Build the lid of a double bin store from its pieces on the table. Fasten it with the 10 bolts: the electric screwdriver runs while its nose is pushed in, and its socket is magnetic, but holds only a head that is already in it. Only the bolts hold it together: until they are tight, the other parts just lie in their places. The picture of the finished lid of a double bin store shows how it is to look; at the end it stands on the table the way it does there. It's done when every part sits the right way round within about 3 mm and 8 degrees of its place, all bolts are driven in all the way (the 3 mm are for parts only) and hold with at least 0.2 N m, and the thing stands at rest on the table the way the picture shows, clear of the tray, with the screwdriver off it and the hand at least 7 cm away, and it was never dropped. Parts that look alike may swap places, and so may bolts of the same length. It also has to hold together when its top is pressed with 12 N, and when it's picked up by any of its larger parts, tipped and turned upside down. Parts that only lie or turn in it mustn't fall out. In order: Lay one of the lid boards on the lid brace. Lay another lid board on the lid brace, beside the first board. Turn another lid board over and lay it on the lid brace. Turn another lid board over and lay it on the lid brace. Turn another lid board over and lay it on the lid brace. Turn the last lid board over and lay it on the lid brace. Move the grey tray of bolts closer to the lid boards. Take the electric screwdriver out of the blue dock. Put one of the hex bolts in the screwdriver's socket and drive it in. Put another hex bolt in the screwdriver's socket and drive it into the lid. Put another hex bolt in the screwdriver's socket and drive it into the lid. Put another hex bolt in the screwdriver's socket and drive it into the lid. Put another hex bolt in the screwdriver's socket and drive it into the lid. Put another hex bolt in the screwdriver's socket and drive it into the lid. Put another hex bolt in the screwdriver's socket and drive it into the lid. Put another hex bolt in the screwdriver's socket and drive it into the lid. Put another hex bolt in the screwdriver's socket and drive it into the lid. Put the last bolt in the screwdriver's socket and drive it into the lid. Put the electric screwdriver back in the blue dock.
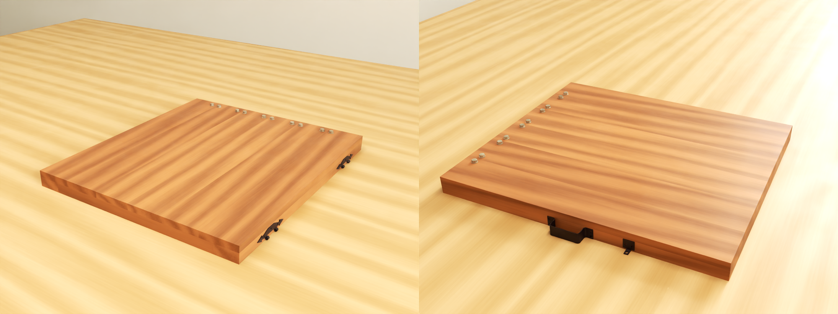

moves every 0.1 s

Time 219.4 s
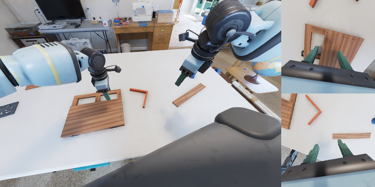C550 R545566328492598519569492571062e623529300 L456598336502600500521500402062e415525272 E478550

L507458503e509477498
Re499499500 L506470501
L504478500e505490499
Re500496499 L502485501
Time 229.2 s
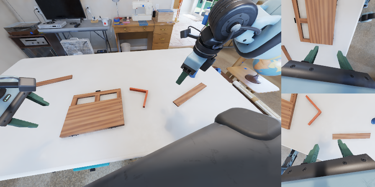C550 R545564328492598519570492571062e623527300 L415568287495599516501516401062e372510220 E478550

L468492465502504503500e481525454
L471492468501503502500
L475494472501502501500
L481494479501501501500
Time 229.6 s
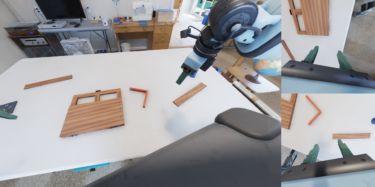C550 R545564328492598519570492571062e623527300 L403565273493598519497519402062e365519200 E478550

L488496485500501501500
L494498492
L498499498e499505498
Re500498500 L499500500
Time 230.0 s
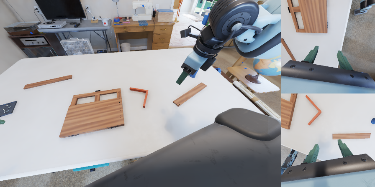C550 R545564328492598519570492571062e623527300 L401564270493598519496519402062e365522195 E478550

Le499501501
hold
hold
hold
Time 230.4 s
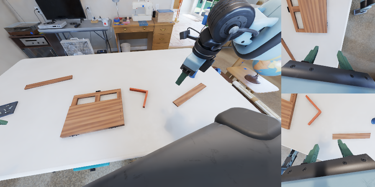C550 R545565328492598519570492571062e623528300 L400565271493598519496519402062e364524195 E478550

hold
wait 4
B496501500
B484504500
B469508500
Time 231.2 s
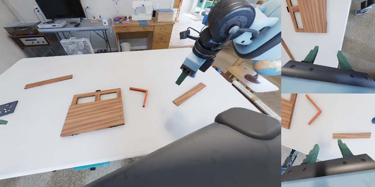C550 R545565328492598519570492571062e623528299 L401565270493598519496518402062e364523194 E478550

L501498495 B461511500
B464510500
B476506500
hold
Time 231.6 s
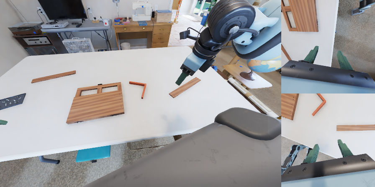C550 R545565329492598520569491571062e623528302 L401565271492598520496519402062e364524197 E478550

B501501500
B503503500
B503506500
B502508500
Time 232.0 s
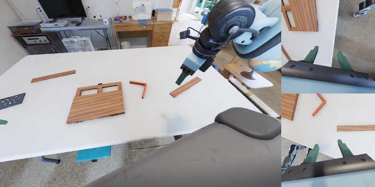C550 R545565328492598519570492571062e623528300 L401565271492598519496519402062e364523195 E478550

B502510500
B503512500
B504514500
B504515500
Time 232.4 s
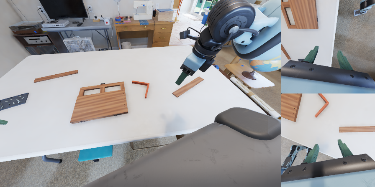C550 R545565328492598519570492571062e623528300 L401565271492598519496519402062e364523195 E478550

B504517500
B505519500
B505521500
B506523500
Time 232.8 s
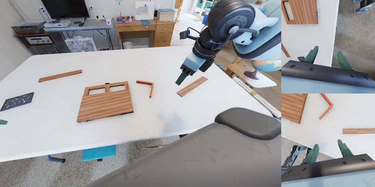C550 R545565328492598519569492571062e623528300 L401565271492598519496519402062e364523195 E478550

B507525500
B507526500
B507528499
B507529499
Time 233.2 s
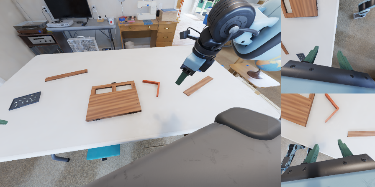C550 R545565328492598519570492571062e623528300 L401565271492598519496519402062e364523195 E478550

B508530500
B509531500
B509533500
B509534500
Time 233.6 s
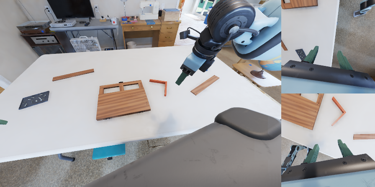C550 R545565328492598519570492571062e623528300 L401565271492598519496519402062e364523195 E478550

B509535500
B509536500
R500500500 B510537500
B510538499
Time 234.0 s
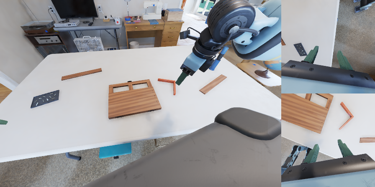C550 R545565328492598519570492571062e623528300 L401565271492598519496519402062e364523196 E478550

B510538499
B510539500
B511539500
B511540500
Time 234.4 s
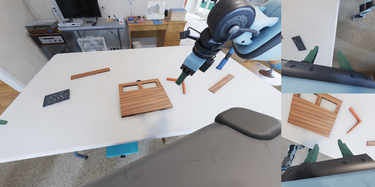C550 R545565328492598519570492571062e623528300 L401565271492598519496519402062e364524196 E478550

B511540500
B510540500
B510539499
B510539499
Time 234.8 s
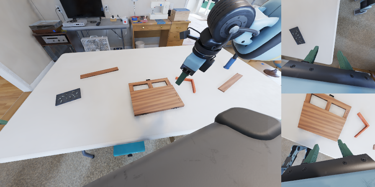C550 R545565328492598519570492571062e623528300 L401565271493598519496519402062e364523196 E478550

B511540500
B511540500
B511539500
B510539500
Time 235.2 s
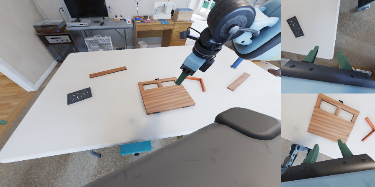C550 R545565328492598519570492571062e623528300 L401565271493598519496519402062e365523196 E478550

B510538500
B510537499
B509536499
B509535500
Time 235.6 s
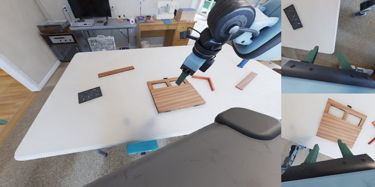C550 R545565328492598519570492571062e623528300 L401565271493598519496519402062e364523195 E478550

B509534500
B509534500
B509532500
B508531500
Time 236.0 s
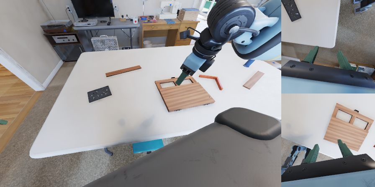C550 R545565328492598519570492571062e623528300 L401565271493598519496519402062e364523196 E478550

B508530499
B507528499
B507526500
B507525500
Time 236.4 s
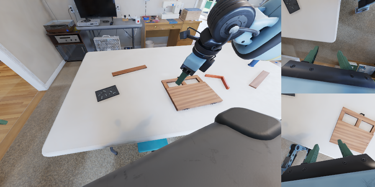C550 R545565328492598519570492571062e623528300 L401565271493598519496519402062e364523196 E478550

B506524500
B506522500
B505520500
B505518500
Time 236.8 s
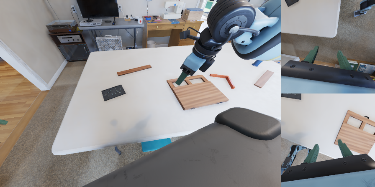C550 R545565328492598519570492571062e623528300 L401565271493598519496519402062e365523196 E478550

B504516500
B504514500
B503512500
B503511500
